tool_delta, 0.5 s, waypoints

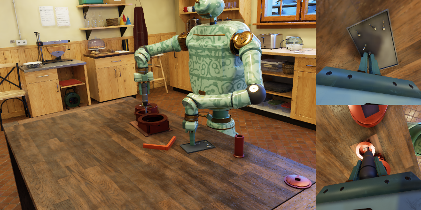R -106 422 1688, -1 100 0, 97 1 24, 36. L 138 600 1313, 0 100 1, -27 1 -96, 7. Base. Camera 615, -2 29 96, 100 6 0

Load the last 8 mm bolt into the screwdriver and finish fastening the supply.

R500501503499500500490 L500500500500500500493 B500500500
